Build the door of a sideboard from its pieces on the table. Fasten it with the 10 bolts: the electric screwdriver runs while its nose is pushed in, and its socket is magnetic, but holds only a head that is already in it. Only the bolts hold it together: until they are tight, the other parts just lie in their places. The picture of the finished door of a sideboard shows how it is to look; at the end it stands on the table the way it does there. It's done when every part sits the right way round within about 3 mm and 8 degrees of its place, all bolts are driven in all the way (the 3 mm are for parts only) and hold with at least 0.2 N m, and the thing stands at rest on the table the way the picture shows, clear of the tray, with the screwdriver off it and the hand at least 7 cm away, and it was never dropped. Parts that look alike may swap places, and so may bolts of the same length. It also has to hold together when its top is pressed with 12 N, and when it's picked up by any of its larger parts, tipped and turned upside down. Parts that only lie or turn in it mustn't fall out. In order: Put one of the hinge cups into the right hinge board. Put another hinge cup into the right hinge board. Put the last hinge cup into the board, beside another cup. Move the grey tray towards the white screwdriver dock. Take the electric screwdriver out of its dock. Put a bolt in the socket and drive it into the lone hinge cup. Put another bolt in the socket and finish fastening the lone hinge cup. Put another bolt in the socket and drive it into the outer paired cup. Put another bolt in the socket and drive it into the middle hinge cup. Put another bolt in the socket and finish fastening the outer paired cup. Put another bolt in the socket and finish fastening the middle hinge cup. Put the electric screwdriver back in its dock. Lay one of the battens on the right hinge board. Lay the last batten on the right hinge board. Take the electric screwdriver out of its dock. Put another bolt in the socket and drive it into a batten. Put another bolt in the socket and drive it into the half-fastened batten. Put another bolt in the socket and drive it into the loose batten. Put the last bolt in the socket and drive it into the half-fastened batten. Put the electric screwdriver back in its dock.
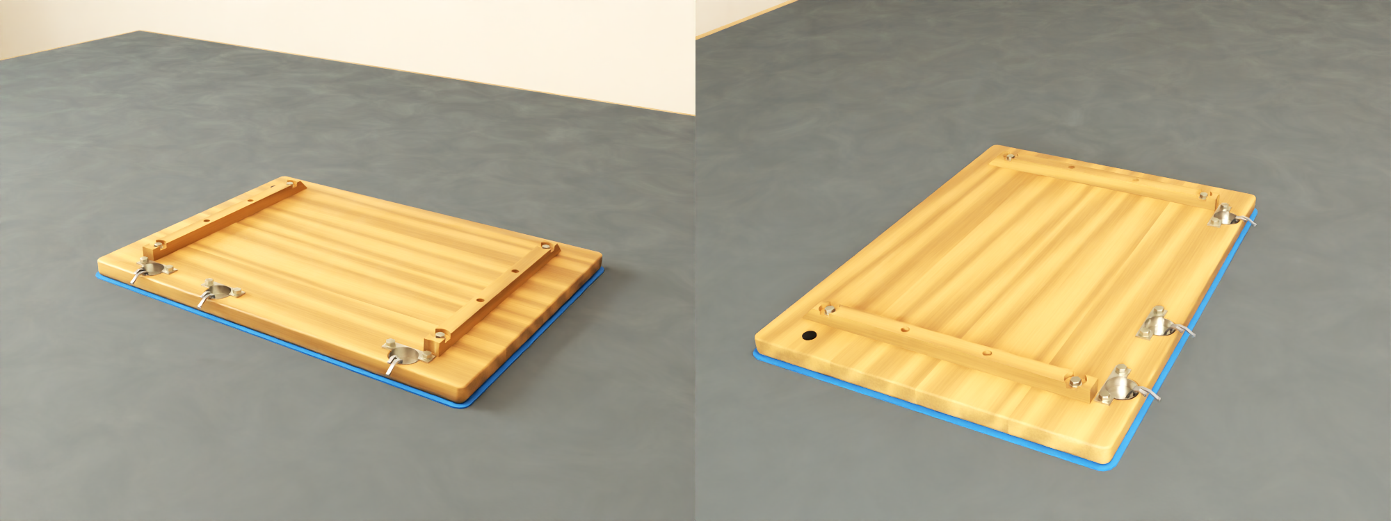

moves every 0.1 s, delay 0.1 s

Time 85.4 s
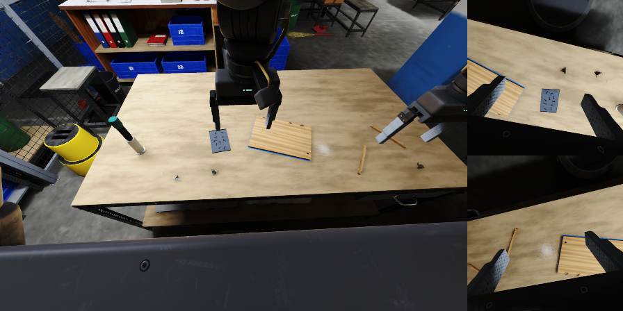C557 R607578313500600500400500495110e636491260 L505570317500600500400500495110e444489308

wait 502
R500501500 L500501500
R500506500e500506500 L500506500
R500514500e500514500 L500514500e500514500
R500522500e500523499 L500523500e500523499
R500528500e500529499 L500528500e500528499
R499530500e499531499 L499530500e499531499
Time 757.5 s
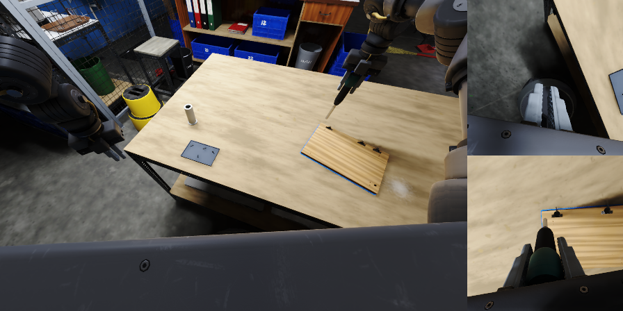C557 R608594389500600499587500451035e594521326 L404610319500600500587501549009e358522285

R478499510501496500500e467524515 L488499488500496500500 B500500576
R477499507501497501500e479511507 L489500489500497500500 B500500579
R484499505501497499500e484507505 L492500490500498500500 B500500583
R476512496497491501500e477520508 L494500492 B500500583
R486497499500500503500e515475491 L497499495500499500500 B500500583
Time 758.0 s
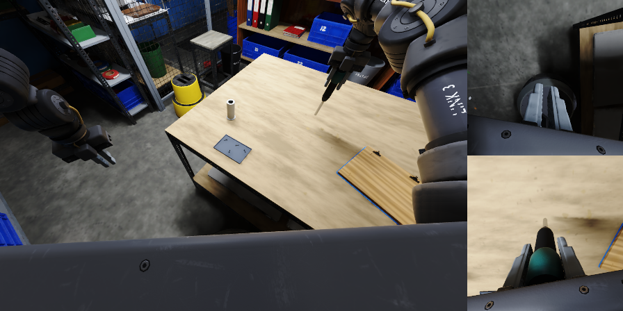C557 R597594394500600501590500457035e575530335 L398610313500600500584500554009e351524273

R477497493504504507500e557435466 B500500582
R477518492496486504500e479526507 L501499500 B500500578
R512495498501501500500e492515506 L504498500500501500500 B500500575
R520490504501506498500e484524511 L504499506500502500500 B500500570
R526487501502508498500e513492496 L506501510500502500500 B500500562
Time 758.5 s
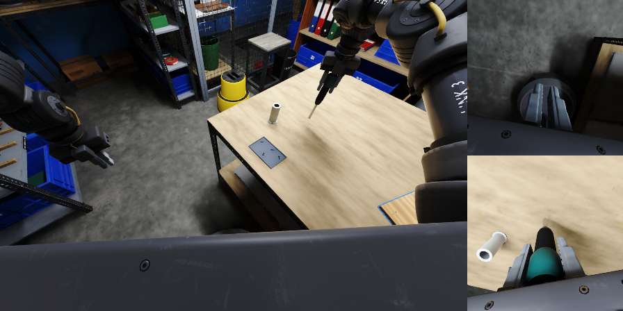C557 R593596393498600498592502461035e582525332 L398609313500600500584500554009e352524278

R523502491499503498500e511503498 L510500508500502500500 B500500556
R526496487500503499500e523492492 L512498509500503500500 B500500547
R525498486500504500500e530488488 L514499511500504500500 B500500538
R525498485500505500500 L515500515500504500500 B500500528
R527500482500505501500 L517500515500505500500 B500500518
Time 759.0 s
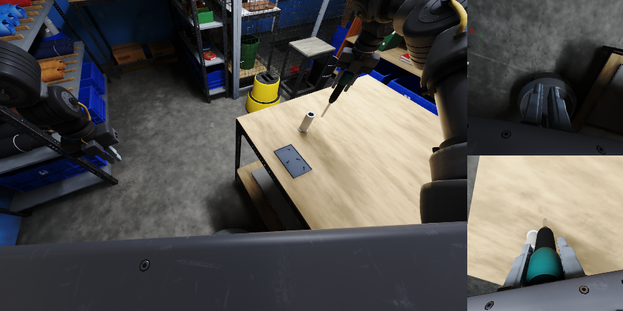C557 R607594389500600500587500451035e594522328 L404610319500600499587500550009e358522284

R528499481500504501500e534489481 L517499515501505501500 B500500508
R528499480500504500500 L517499514501505501500
R523498483500504500500 L515499512500504500500
R514498489500503500500 L509499508
R507498494 L504500504
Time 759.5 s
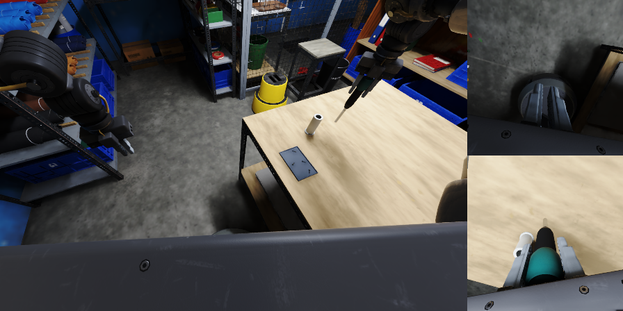C557 R619593381500600500584500445035e606518320 L410609325499600500590501543009e364520293

hold
hold
hold
hold
hold
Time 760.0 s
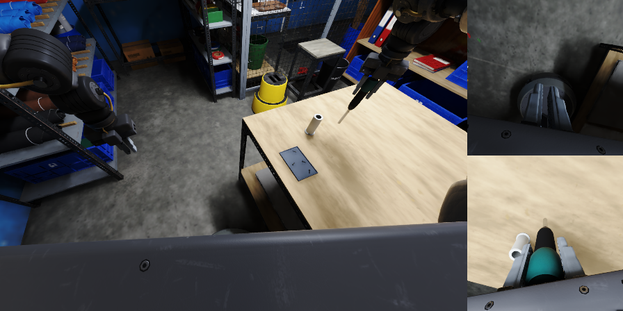C557 R621593380500600500583500444035e609517318 L412609326500600499590500543009e365520294

hold
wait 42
R499496499
R496493499501500500500
R492486498
R488479497502500499500
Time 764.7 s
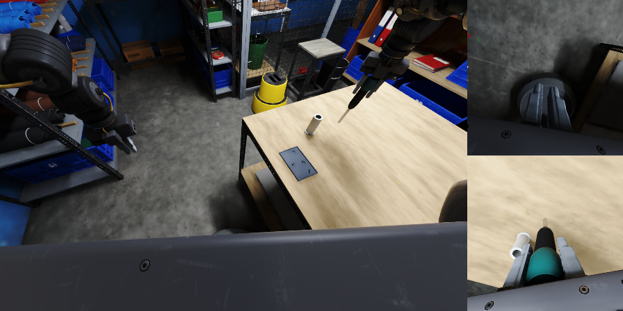C557 R620592379500600500583500444035e609517318 L412609326500600499590500543009e365520294

R482471496503500499500
R477465495504501499500
R472465494505501500500
R467470493505501500500e503475483
R465480492504500500500
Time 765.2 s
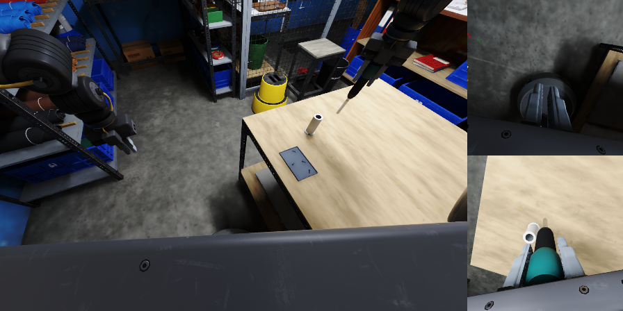C557 R608576377502600508582503443035e612505310 L412609326500600499590500543009e365520294

R464490492504500499500
R467498493
R474502494503501500500
R483504496
R491504497
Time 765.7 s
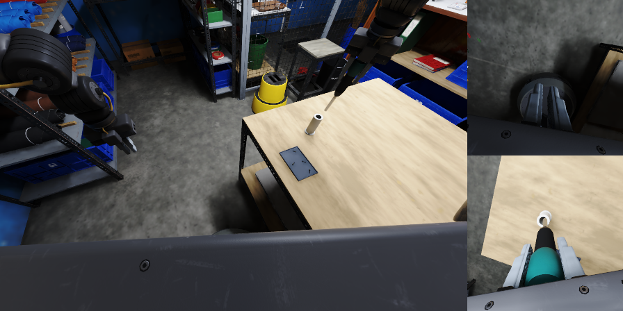C557 R593575374503599513582505443035e613502307 L412609326500600499590500543009e365520294

R497503499
hold
hold
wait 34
R499500499
R499503500
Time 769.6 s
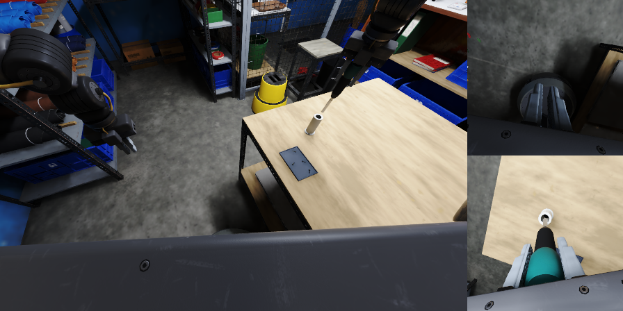C557 R593576374502599513582505443035e613503308 L412609326500600499590500543009e365520294

R499507502499500500500
R500513505497500501500e492505509
R500519507495500501500
R501524508494500501500
R500527508494499501500
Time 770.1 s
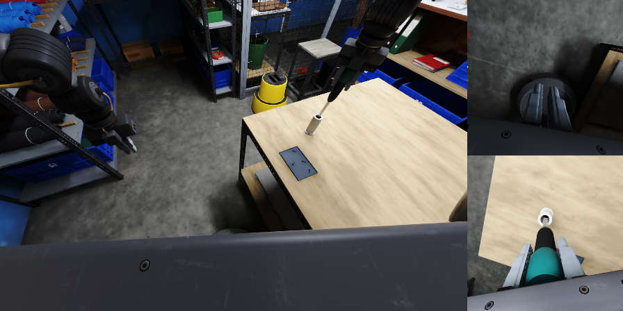C557 R592584377501600507582503443035e609507313 L412609326500600499590500543009e365520294

R501528507495500501500
R501529505496500501500
R501529503497500501500
R500527501
R500522501
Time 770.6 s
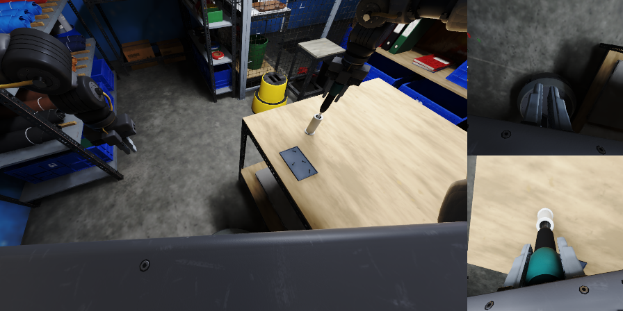C557 R593599379499600500582501443035e606516319 L412609326500600499590500543009e365520294

R500516499
R500511499
R500507499
R500505500
R500503500
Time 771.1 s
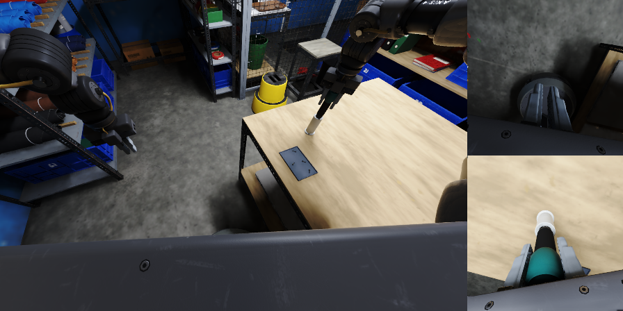C557 R593605379499600500582501443035e607520320 L412609326500600499590500543009e365520294

hold
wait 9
R500499499500500500515
R500499499500500500510
hold
hold
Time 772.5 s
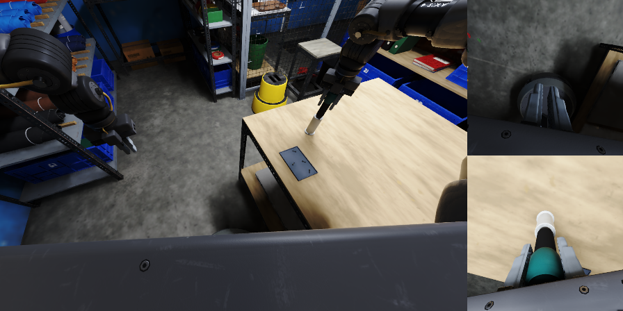C557 R593606379499600500582501443041e607520320 L412609326500600499590500543009e365520294

hold
hold
R500500500500500500521
R500496500
R500491500
R500483500
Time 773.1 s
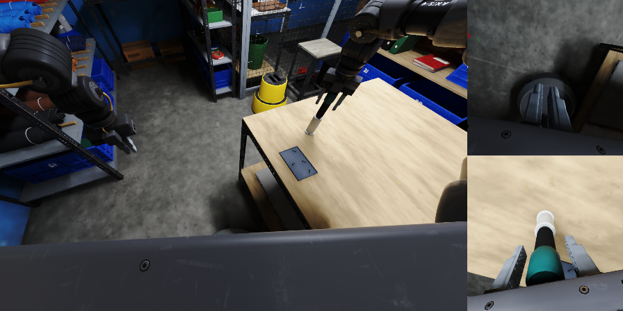C557 R593605379499600500582501443064e607520320 L412609326500600499590500543009e365520294

R500477499
R500468499
R500463498e491476495
R498461493
R496466488
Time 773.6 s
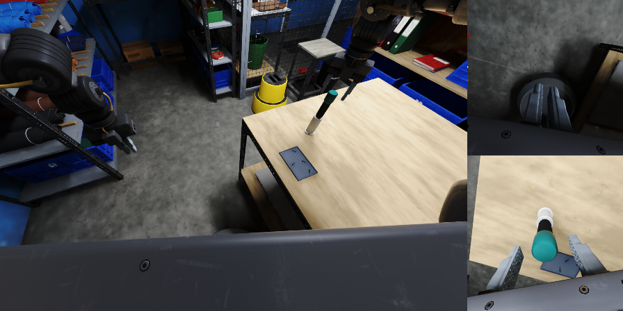C557 R593589378499600500582501443066e605510317 L412609326500600499590500543009e365520294

R496474485
R498483486
R499491491e501490493
hold
hold
